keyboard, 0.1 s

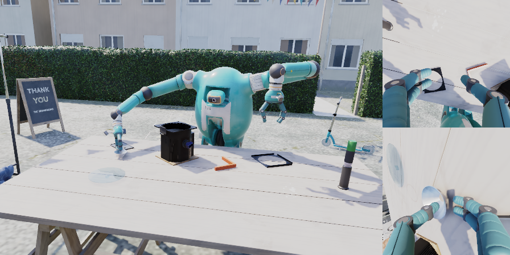R -410 555 1501, 21 79 -57, -28 61 74, 26, tips 0 -22 145, 12 21 147, -12 21 147. L 409 292 1282, 0 100 0, -100 0 -5, 55, tips 0 37 146, 12 -36 146, -12 -36 147. Base. Camera 587, 1 26 97, 100 -3 0

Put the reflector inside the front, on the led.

R> x7 thumb 0 3 0 index 0 -3 0 middle 0 -3 0
